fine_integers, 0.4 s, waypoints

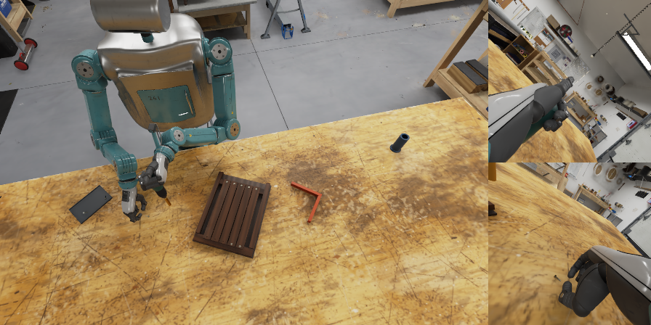R 530 -152 16, 6 15 -99, 92 -40 0, 2, tips 18 34 107, 19 60 108, 6 44 74. L 591 -68 327, 52 -85 6, -85 -53 -4, 0, tips 65 -95 80, 22 -33 67, 5 -29 64. Base. Camera 965 223 961, -54 6 -84, 14 99 -3
53009,-15158,1628,-25421,-16694,-2098,236,1777,3429,10655,1861,5976,10780,643,4354,7449,59062,-6769,32687,15382,-9022,16701,0,6472,-9540,7991,2172,-3255,6700,501,-2868,6353,0,0,0

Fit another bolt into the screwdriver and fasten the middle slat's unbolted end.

53003,-15188,549,-25454,-16712,-2078,253,1778,3407,10660,1888,5926,10808,642,4359,7466,59035,-6781,32746,15436,-9067,16661,0,6455,-9613,8010,2227,-3575,6226,533,-3431,5752,-3,49,3
